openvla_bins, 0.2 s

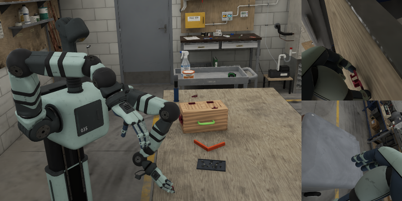R -48 115 912, 5 94 35, 77 19 -62, 81, tips 13 -10 103, 18 89 104, 3 89 105, -11 90 102. L 96 413 1422, 75 53 39, -25 -32 92, 24, tips 12 -14 105, 12 -63 105, 5 -37 58, -9 -34 52. Base. Camera 892, -5 -94 -34

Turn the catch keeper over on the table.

128 128 128 128 128 128 255 128 128 128 128 128 128 128 128 128 128 128 128 128 128 128 128 128 128 29 129 128 128 128 128 128 128 128 128 128 128 128 128 128 128
